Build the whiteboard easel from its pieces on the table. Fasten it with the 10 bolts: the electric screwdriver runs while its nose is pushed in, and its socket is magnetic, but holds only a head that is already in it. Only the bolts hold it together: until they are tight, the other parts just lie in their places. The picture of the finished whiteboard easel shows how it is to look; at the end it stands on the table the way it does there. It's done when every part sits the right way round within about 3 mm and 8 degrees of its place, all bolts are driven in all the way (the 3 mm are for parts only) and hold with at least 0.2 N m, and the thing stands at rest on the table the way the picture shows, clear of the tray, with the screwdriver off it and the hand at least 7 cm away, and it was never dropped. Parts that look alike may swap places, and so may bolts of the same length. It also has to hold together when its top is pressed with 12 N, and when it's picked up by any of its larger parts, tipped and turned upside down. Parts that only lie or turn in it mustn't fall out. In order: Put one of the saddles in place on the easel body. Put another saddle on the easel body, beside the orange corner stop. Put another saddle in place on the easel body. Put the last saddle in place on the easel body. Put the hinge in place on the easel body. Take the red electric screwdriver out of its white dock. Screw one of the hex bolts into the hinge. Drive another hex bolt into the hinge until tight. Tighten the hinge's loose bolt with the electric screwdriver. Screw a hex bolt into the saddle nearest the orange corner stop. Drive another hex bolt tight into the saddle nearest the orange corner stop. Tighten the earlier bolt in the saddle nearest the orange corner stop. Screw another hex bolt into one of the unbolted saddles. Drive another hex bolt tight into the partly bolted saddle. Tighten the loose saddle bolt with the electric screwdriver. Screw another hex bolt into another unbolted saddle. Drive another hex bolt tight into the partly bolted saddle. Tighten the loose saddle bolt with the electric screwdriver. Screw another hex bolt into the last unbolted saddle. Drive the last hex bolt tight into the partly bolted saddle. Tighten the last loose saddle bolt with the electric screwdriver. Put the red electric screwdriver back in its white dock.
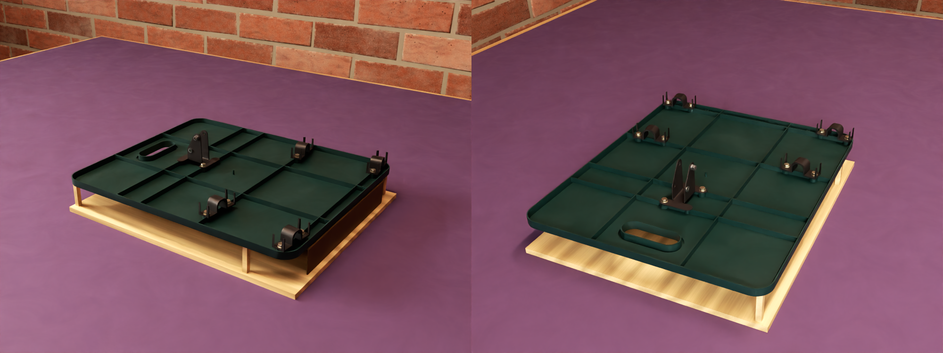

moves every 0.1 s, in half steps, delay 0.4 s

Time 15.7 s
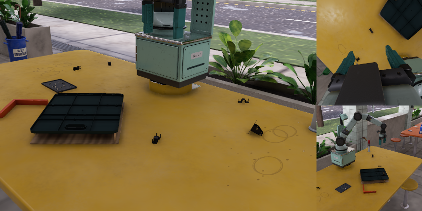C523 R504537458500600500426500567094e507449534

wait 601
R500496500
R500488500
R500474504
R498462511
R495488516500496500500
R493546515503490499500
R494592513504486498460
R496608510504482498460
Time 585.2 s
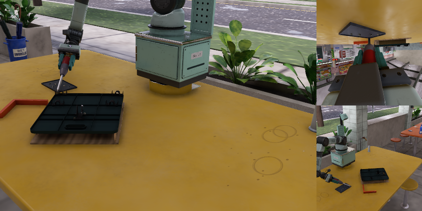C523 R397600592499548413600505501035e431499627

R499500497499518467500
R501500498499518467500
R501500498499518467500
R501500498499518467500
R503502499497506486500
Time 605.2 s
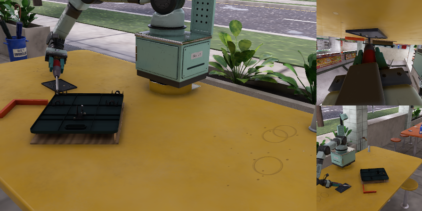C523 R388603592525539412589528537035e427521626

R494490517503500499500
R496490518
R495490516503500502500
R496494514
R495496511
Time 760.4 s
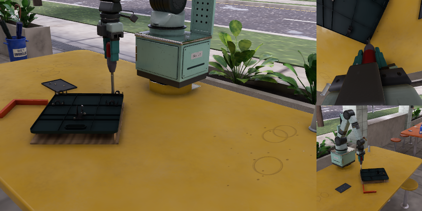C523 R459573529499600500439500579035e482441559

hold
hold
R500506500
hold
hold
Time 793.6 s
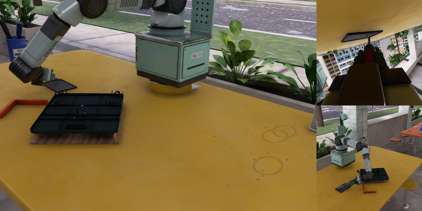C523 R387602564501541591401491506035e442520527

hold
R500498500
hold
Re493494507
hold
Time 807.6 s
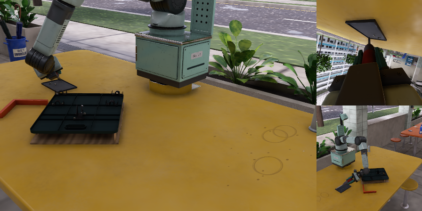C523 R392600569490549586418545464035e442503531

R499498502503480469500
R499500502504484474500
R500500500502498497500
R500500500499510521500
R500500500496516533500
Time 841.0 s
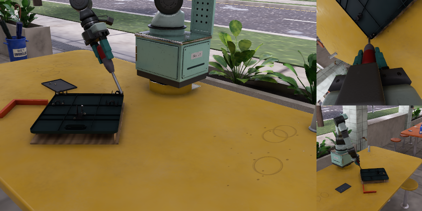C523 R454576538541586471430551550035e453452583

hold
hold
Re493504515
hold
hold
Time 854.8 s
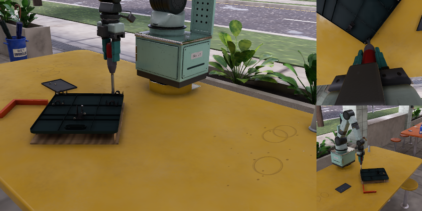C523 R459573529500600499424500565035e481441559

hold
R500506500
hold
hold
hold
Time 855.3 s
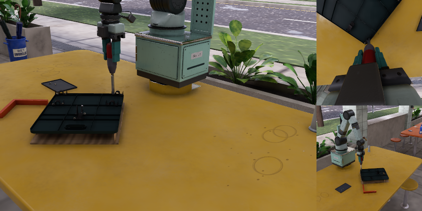C523 R459574529500600499424500565035e480442559

R500502500
R500498500
R500496500
R499498502
R500500500
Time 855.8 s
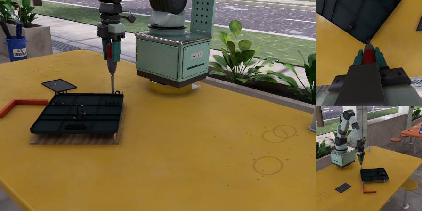C523 R460574529500600499424500565035e481442559

R500500500
hold
hold
Re507500493
hold
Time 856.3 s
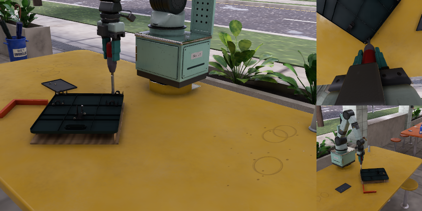C523 R460573529499600499424500565035e481441559

hold
hold
hold
hold
hold
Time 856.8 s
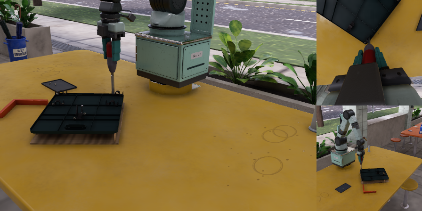C523 R460573529500600499424500565035e482441559

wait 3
R501500498501500503500
R504502498502500504500
R509502494505500508500
R516504489509500512500
R521504485511500516500
R521504485513500517500
R523506486513500517500
R523508486511500516500
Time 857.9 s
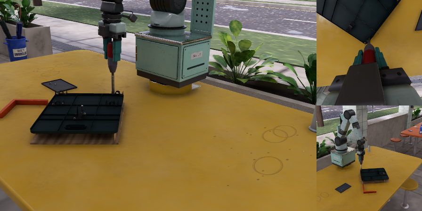C523 R461573528495600502424495565035e488441554

R524508484513500517500
R524510484513500517500
R523512486511500516500
R523512486511500516500
R521512485512500515500
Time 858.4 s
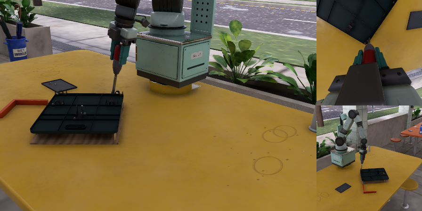C523 R467574524477596514427474563035e504444542

R517512487510500514500
R514508492506500509500
R508502495502500504500
R504498498
R503496499
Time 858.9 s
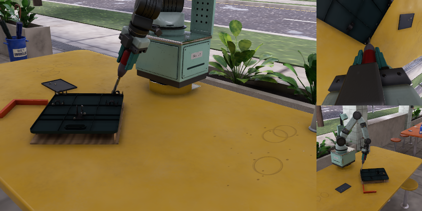C523 R472576520461588526433453558035e518451532

R503494499
R501490498
R500490500
hold
hold
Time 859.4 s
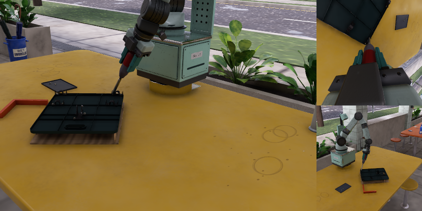C523 R474576519457586528435450557035e520452531

hold
hold
Re508502498
hold
hold
hold
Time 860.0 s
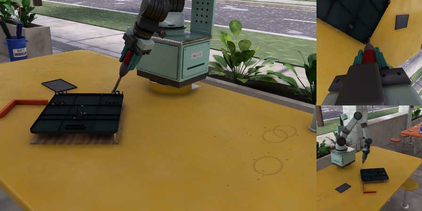C523 R474575519458587528435450558035e519451532

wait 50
R500494500
R500486500
R491478506500502500500
R477472514498504499500
R454470528495510497500
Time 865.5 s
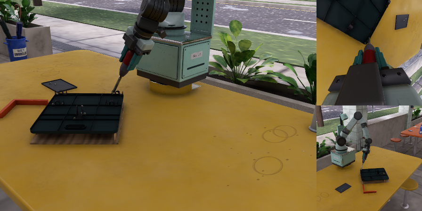C523 R474575519458587528435450558035e520451532

R429470543491520495500
R412474551491528492500
R404478553487534490500
R403482555485536491500
R407486555485536493500
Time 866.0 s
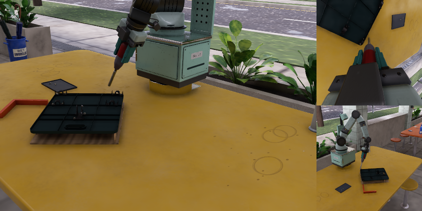C523 R464568525463589527439454564035e513445540

R404488561485538493500
R406490562485536493500
R406490564485536493500
R409492564484536495500
R412494566483536497500
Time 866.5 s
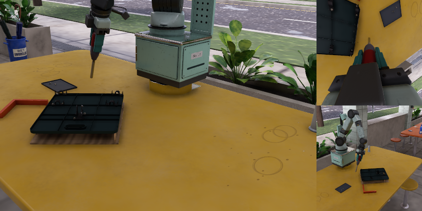C523 R438564540480595525461469587035e492442549

R412496570484536495500
R413500573484538495500
R417506573483536497500
R420512573483534497500
R424518566485530498500
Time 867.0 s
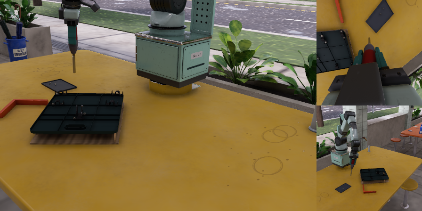C523 R414562558493599514492485599035e473445559

R431524558489524498500
R449524541494514501500
R463524529497508501500
R477520519
R485516512
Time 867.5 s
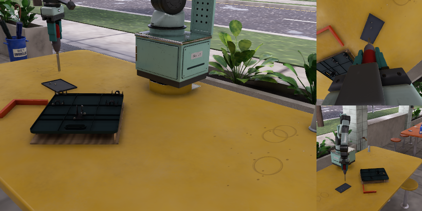C523 R393567576499600502521499598035e454453570

R494512506
R498510503
R500506500
R500504500
hold
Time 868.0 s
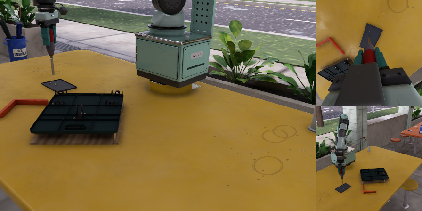C523 R387572581499600500524500597035e447459572

R500500500
hold
hold
hold
hold
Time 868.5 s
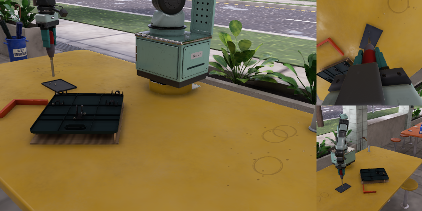C523 R387574581499600500524500597035e446459572

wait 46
R500502500
R503514499
R504524500
R506530501
R503530502
R503524502
R502514501
R500508500
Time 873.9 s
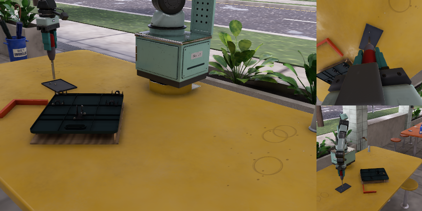C523 R387578582499600500524500597035e445461572

R500506500
R500504500
hold
R503502495500504500500
R507502488500510500500
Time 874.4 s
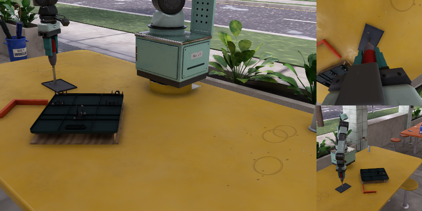C523 R388583582499600500524500597035e442464573

R510502480500514500500
R511502479498516499500
R512502477498518499500
R513502475498520499500
R515502472500522500500
R513502471500522500500
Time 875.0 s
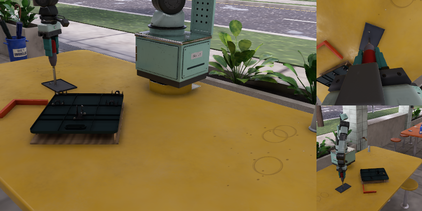C523 R389583579498600501532500595035e444463569

R514502469498522499500
R514502469498522499500
R513502471498520499500
R511502474498520499500
R512502477498520499500
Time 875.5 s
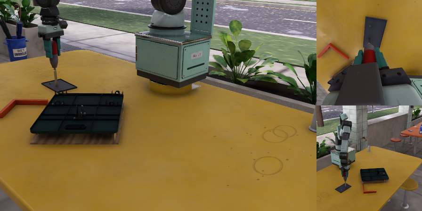C523 R392583572498600501549500587035e446462563

R511502479500516500500
R510502480500512500500
R508502486498510499500
R504498493
R501496498
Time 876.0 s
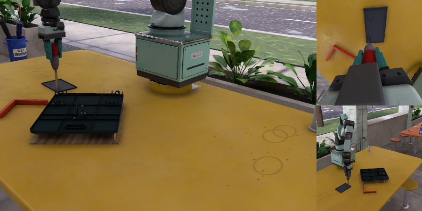C523 R395583566499600501565500576035e449462558

R500490504496502500500
R499486516488508500500
R500488531478518498500
R500496545467526496500
R499504558457534494500
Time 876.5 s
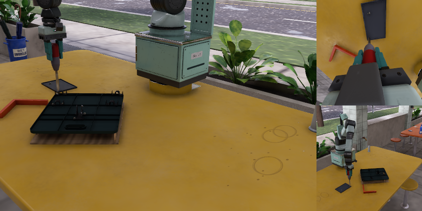C523 R396582563499600500569500572035e450461557

R499512566450536490500
R501520571446538488500
R499526566448536485500
R501530559447534479500
R500534554448532477500
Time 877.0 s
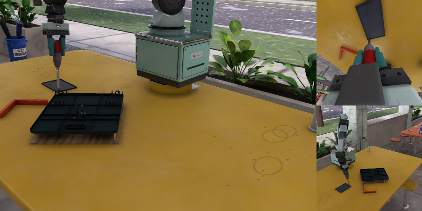C523 R397582574500596472583516553035e443461584

R500538549451528477500
R500534538457522478500
R503528530469516481500
R502522523478512486500
R502516513483508489500
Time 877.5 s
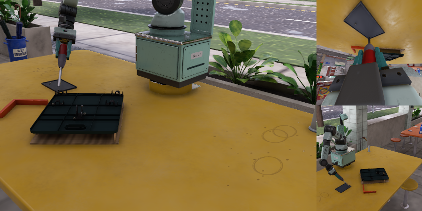C523 R396590590499572431598516515035e434480614

R501512510486506492500
R500508507491504495500
R500508507495502497500
R501506503497500498500
R502506501497500498500
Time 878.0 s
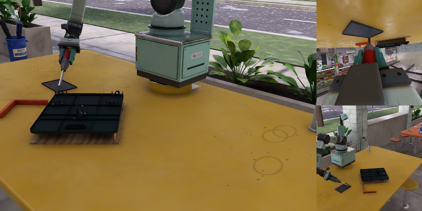C523 R397596597499553415600503501035e431495625

R501504503
hold
hold
R500500500
hold
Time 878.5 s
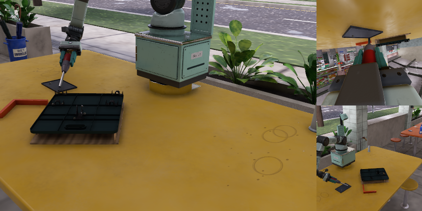C523 R397599598499550413600500499035e431498627

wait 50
R501498498
R500498496
R498498492
R498500487
R501502484
R501504487
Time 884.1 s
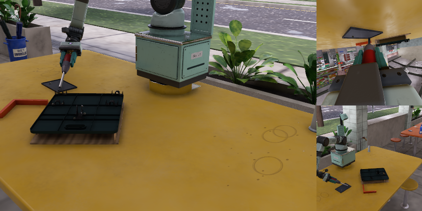C523 R397599598499550413600501499035e431498627

R500504488
R501504491
R501502494
R499500497
R499498497
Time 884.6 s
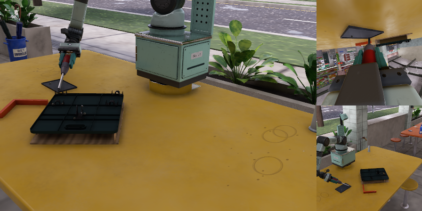C523 R397600594499550413600501499035e430498625

R499498494
R500498493
R499500494
R499500497499498506500
R499498497498490518500
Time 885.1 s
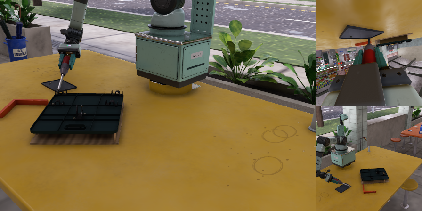C523 R397600593499550413600501499035e430498625

R499498497499484528500
R499498497499482532500
R501500498499482532500
R501500498499482532500
R501498498501482533500
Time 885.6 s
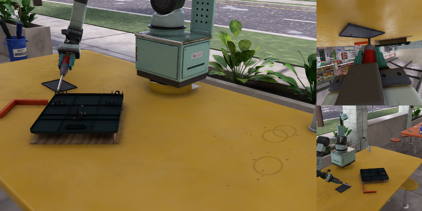C523 R397600592499550413599512506035e430498625

R501498498501482533500
R499498497500486523500
R498500499498500496500
R500500500499514476500
R501500498498518468500
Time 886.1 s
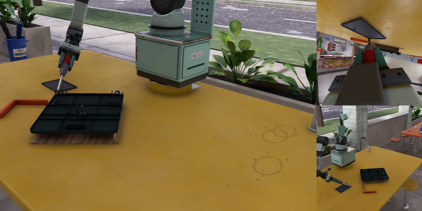C523 R397600592498550413588541522035e432498628

R501500498499518467500
R498500499498518466500
R498500499498520466500
R499498497499520467500
R499498497498518468500
